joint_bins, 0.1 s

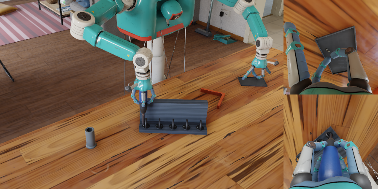R joints 38 84 -56 104 84 -71 -109, 389 -466 914, 0 1 -100, -75 66 1, 28, tips 0 -20 123, 20 0 122, 0 21 123, -22 0 122. L joints 56 45 -78 66 -101 63 14, 509 324 782, 0 0 -100, 94 -34 -1, 5, tips 0 9 111, 95 0 110, 0 -9 111, -96 0 109. Torso joints 521. Base. Camera 1240 -1269 1702, -62 57 -54, 68 73 0

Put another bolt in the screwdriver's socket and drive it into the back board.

128 127 128 127 128 128 128 27 128 128 128 128 128 128 128 128 128 128 128 128 128 128 128 128 128 128 128 10 128 128 128 128 128 128 128 128 128 128 128 128 128 128 128 128
